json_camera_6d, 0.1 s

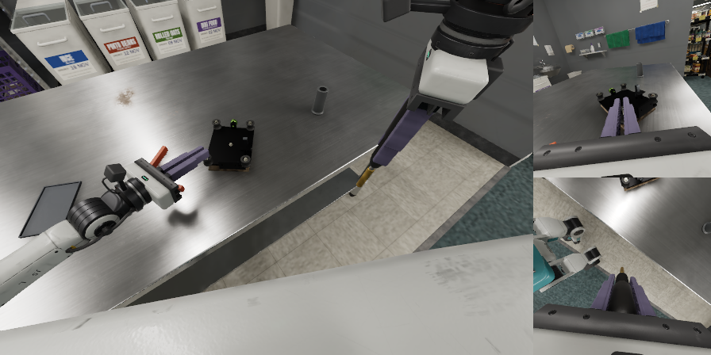R 211 -50 351, 0 56 83, 48 -73 49, 34. L -173 -66 527, 58 -55 60, 81 49 -33, 8. Camera 482, 0 -56 -83
{"right": {"position": [0.211, -0.050, 0.351], "rotation": [-0.877, -0.400, 0.266, 0.480, -0.727, 0.491], "gripper": 0.034}, "left": {"position": [-0.173, -0.066, 0.527], "rotation": [0.113, -0.674, -0.730, 0.807, 0.491, -0.329], "gripper": 0.008}}

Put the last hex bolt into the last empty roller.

{"right": {"position": [0.211, -0.051, 0.350], "rotation": [-0.878, -0.399, 0.265, 0.479, -0.728, 0.491], "gripper": 0.024}, "left": {"position": [-0.173, -0.064, 0.531], "rotation": [0.111, -0.675, -0.730, 0.807, 0.489, -0.329], "gripper": 0.001}}
